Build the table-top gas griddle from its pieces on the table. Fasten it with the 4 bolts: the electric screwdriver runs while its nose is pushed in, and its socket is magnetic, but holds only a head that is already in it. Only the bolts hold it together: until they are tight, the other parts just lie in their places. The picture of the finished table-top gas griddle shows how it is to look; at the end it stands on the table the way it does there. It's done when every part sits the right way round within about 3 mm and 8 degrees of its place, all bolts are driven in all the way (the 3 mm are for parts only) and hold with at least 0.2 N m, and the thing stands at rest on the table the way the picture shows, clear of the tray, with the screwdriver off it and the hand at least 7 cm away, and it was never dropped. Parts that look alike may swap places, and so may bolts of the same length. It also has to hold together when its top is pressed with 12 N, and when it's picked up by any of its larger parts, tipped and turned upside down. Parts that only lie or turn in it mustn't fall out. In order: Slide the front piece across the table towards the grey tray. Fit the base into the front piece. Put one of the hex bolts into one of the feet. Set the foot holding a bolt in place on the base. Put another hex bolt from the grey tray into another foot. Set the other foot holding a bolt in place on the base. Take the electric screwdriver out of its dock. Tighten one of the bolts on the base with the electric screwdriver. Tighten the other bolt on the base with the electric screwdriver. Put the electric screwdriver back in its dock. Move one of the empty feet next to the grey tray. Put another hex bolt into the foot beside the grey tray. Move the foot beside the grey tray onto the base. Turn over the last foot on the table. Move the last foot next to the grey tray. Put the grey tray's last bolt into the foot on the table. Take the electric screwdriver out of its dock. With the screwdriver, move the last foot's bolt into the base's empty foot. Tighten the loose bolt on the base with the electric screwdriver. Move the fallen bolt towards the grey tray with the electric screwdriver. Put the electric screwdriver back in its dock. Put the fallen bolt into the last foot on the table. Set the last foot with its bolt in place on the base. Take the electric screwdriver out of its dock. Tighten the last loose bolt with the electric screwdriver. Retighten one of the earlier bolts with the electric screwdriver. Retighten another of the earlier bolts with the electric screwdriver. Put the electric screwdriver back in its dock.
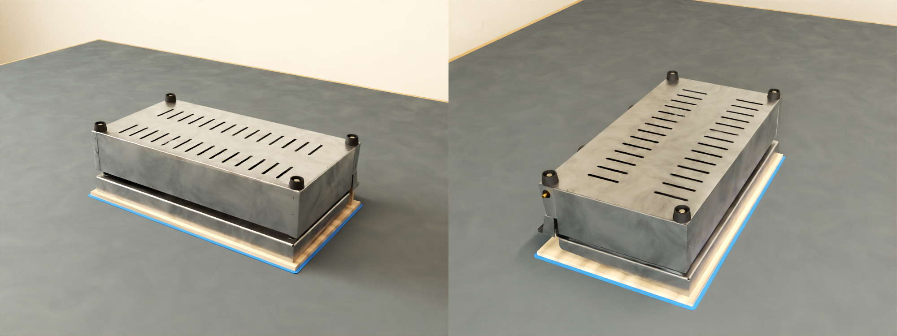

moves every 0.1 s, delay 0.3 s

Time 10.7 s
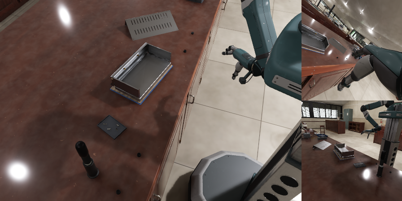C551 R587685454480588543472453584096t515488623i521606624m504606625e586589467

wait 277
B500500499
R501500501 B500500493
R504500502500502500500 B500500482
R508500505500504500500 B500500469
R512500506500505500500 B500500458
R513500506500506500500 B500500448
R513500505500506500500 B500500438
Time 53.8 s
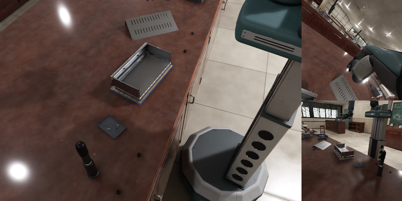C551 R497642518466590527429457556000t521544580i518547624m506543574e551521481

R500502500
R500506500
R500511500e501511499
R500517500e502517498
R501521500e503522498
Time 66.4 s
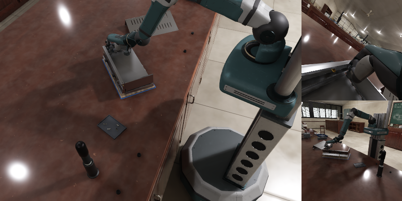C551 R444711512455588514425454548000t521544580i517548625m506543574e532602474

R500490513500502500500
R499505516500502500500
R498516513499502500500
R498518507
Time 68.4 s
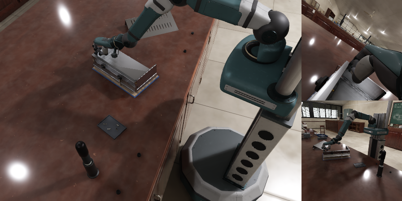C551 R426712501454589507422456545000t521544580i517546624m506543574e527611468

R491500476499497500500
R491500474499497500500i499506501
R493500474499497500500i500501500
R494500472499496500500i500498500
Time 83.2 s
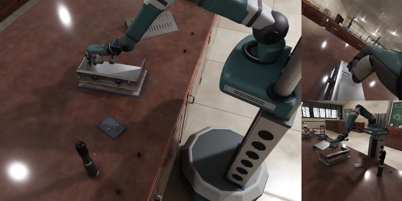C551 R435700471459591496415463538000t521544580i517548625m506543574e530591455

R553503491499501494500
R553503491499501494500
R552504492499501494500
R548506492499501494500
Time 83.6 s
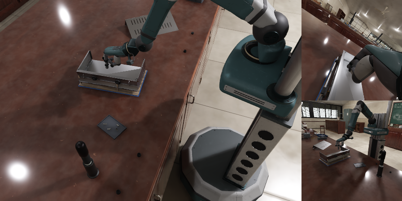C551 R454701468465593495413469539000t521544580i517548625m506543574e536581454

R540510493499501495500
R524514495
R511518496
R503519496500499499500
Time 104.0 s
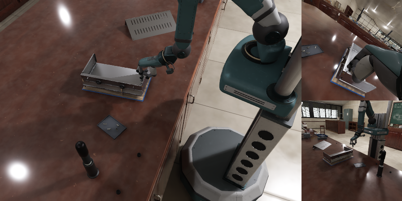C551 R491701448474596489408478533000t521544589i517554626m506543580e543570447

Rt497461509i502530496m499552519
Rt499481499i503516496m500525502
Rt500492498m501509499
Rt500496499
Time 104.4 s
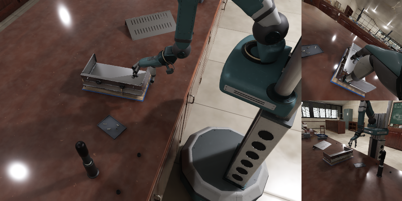C551 R491701448474596489408478533094t515493625i519602625m504601626e543570447

Rm500503500
hold
hold
hold
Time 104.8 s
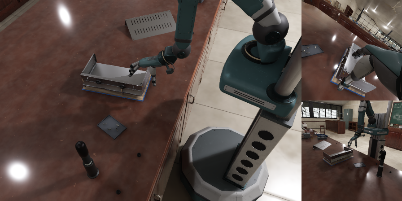C551 R491701448474596489408478533096t515488623i521606624m504606625e543570447

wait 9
Rt500501500i501499500m500498500
R501499507500501500500t500511501i500484501m500487500
R503497517501504500500t500516501
R505494531501507500500t500515501i500487500m500488500
R508492542501510501500t500513500i500488500m500488500
R509492550502511501500t500513500i500487500m500488500
R508491553502512500500t500512500i500488500m500488500
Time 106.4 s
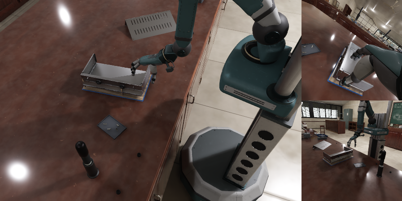C551 R492699457473596492411478539071t516504624i521588625m504591625e544569450

R508491555502512500500t500511500i500488500m500488500
R509491555502512500500t500510500i500488500m500488500
R511492555503511500500t500509500i500488500m500488500
R512492556503511500500t500510500i500488500m500488500
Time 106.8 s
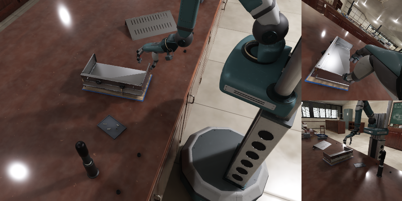C551 R495696476471596497418477552043t515517625i521574625m504577625e550567460

R512493556503511500500t500510500i500495500m500488500
R511493557502511499500t500511500i500495500m500495500
R510492557502510499500t500504500m500495500
R510491556502510499500t500504500
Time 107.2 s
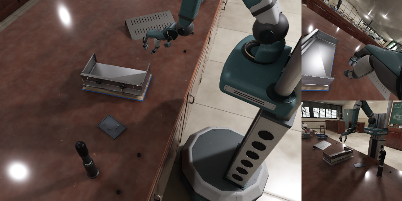C551 R499693498471596505427475563017t515529625i521560626m504562625e556565468

R510492555503509500500t500507498i500494498m500496499
R510493555503509500500t501516495i500489496m500494498
R509493554502508499500t499500500i500501500m500500501
R509492554502508499500m500502501
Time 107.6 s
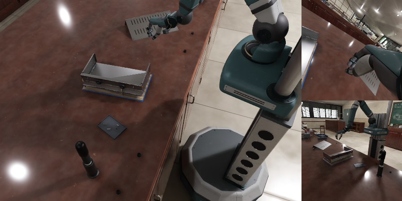C551 R502690520473596511436474572005t516537624i521556625m504557625e561565476

R509491554502507499500
R509492555502507499500t500498501
R510492555502507499500
R510491555503506500500
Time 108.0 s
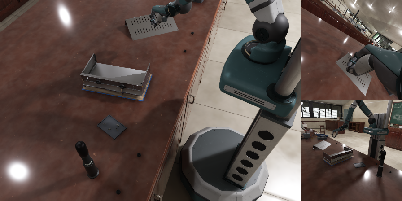C551 R505687543476596516444473578004t515538624i521556625m504557625e565567483

R510491554503506499500
R510490554502506499500
R510491554502505499500
R511492553502505499500
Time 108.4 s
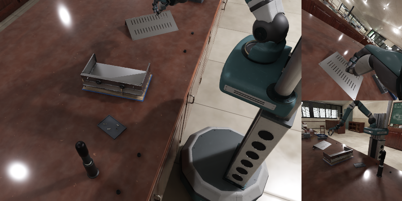C551 R509683568479595521451471582005t515537625i521557625m504557625e568571490

R511494553502505499500
R510494555502504499500
R509494555503504499500
R509494555503504499500
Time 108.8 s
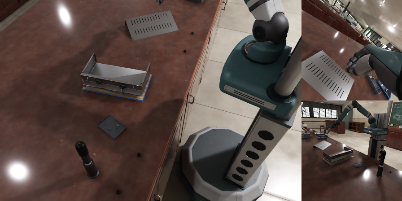C551 R513680587482595524456470585005t515537625i521557625m504557625e570578497

R508494554502504499500
R508493554502503499500
R508492552502503499500
R508491550502503500500
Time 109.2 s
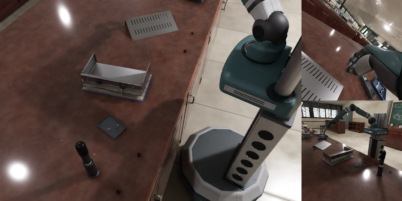C551 R516678613485595527461469587005t515537625i521557625m504557625e572589506

R507492541502502500500
R505495530502501500500
R503497517502501500500
R502499507
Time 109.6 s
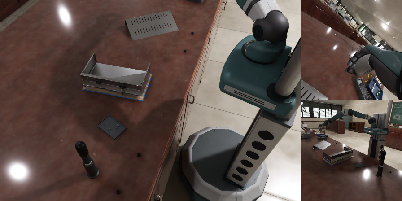C551 R519674632487595529464468587005t515537625i521557625m504557625e573607514

R501500502501500500500
R500500500
hold
hold
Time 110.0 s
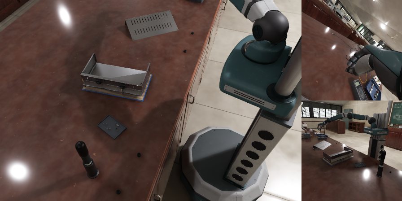C551 R520674635487594531464467587005t515537625i521557625m504557626e573614515

R500503500
R500509500
R500517500e500517500
R500523500e500525499
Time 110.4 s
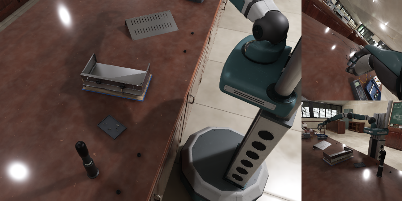C551 R520674635487594531464467587005t515537625i521557625m504557625e573614515

R500528500e500531499
R500530500e500533499
R500534499e501536499
R500535499e501538498
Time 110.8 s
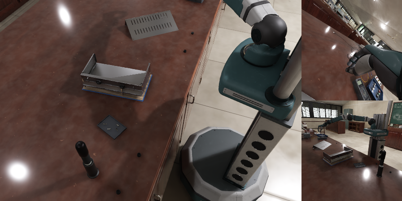C551 R520685635488594530464467587005t515537625i521557625m504557626e573622516

R500535499e501539498
R501533499e501539498
R501531499e501537497
R501527499e501533497
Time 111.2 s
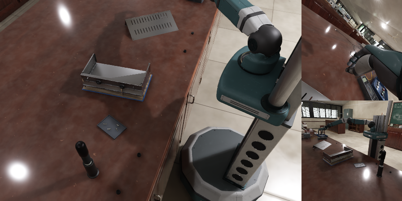C551 R520700635488595530464467587005t515537625i521557625m504557625e573636516

R500521498e501527497
R500515498e501521497
R501508499e501514497
R501501499e501508497
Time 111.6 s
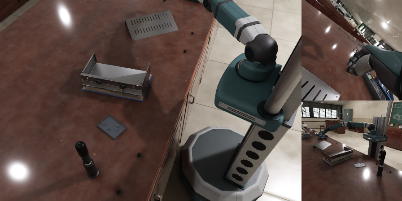C551 R520710635488595530464467587005t515537625i521557625m504557626e573647516

Re501505498
hold
hold
hold
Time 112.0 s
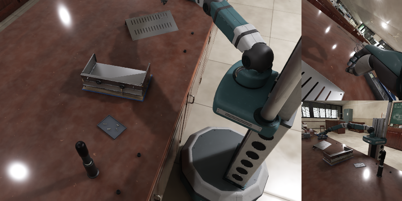C551 R520711635487594531464467587005t515537625i521557625m504557626e573651515

hold
R500501500
hold
hold
R500505500
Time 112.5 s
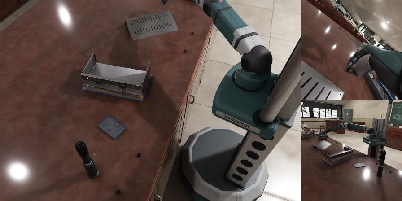C551 R520711635487594531464467587005t515537625i521557625m504557625e573651515

R501513500
R502519499
R502521499
R501520499
R501521498
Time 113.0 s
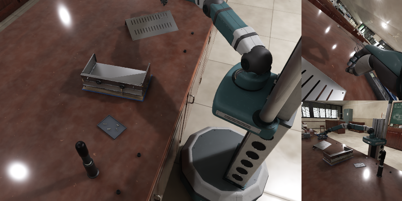C551 R520716634488594531464467587005t515537625i521557625m504557626e573653516

R502518495499500500500
R506512489497500499500
R510506483495500498500
R512502479493500497500
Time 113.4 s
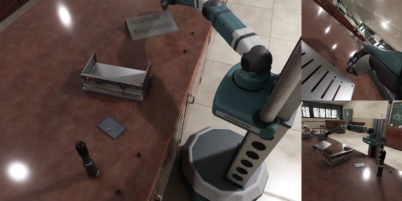C551 R521725633488595530464468588005t515537625i521557625m504557626e573656516

R512502477492500497500
R511501478491500497500t500498500
R511501478490500496500
R510500478490500496500
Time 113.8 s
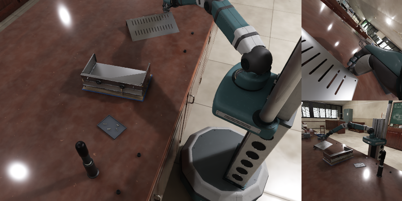C551 R526726624492597521463478590004t515538624i521557625m504557626e574645514

R509499477491500497500
R508498477492500497500t501498500
R508499476492500497500
R508499476494500497500
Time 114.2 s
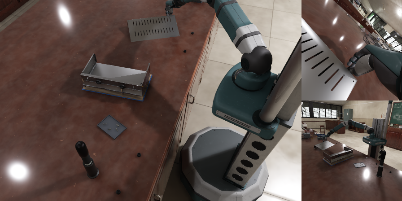C551 R530726614497600508463491592005t515537624i521557625m504557626e575637512

R508500474496499498500
R507500474t500499501
R505500474
R504500474499499500500
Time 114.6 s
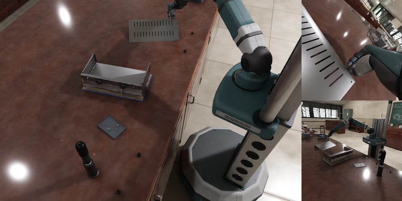C551 R533726605500600501462499593005t515537624i521557625m504557626e576628509

R503500474
R503500475500499500500
R502501475500499500500
R500501474499498500500
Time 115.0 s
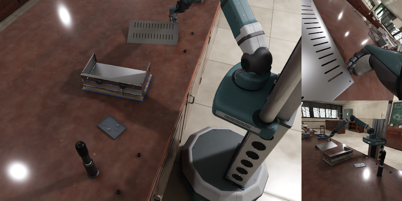C551 R535726593500600501461499592005t515537625i521557625m504557626e577620504

R499501473499498499500t500499500
R499501474500498500500
R498501474500498500500
R497501474500497500500
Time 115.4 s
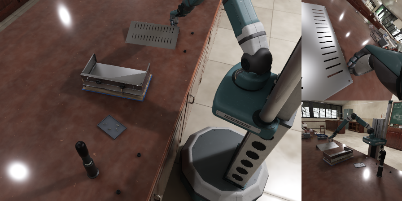C551 R536726584500600500459500591005t515537625i521557625m504557626e577614500

R495500474500497500500
R494500474499497500500
R493500475499497500500
R493500476500497500500t501498500
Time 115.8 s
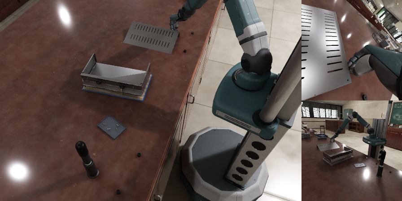C551 R535726573500600501456499590005t514537624i521557625m504557626e577609495

R493500476500496500500t502498500
R492500475500496500500
R490500474500496500500
R489499475499496500500
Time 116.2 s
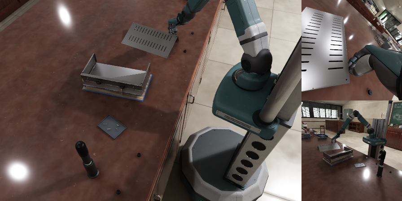C551 R532726562500600501451499587006t515536624i521557625m504557626e576605491

R489498476499496500500
R488499476500495500500
R489498479500496500500t501500501
R493495486
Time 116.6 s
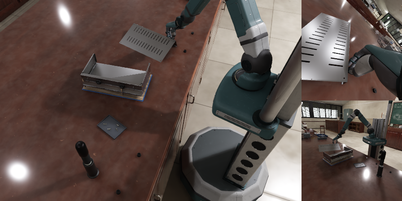C551 R528726553500600500446500584006t515536624i521557625m504557626e575602486

R498488493499499500500
R500477498
R501471501500500500500
R501472502t499501499
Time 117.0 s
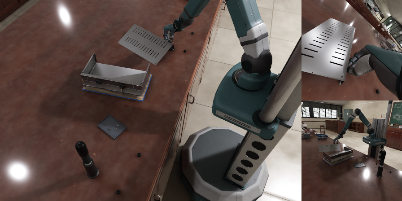C551 R526722547500600500443500582006t516536625i521557625m504557626e574599482

R501480502
R500490501
hold
hold
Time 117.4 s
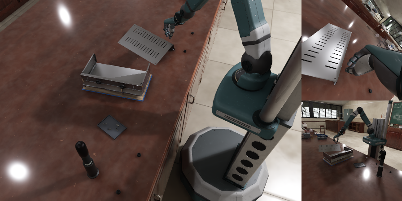C551 R526712547500600501443499582005t515537624i521557625m504557626e578594477

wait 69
R501499499498504502500
R502499498497508505500t500499500
R503498497496512507500
R504497496495514509500
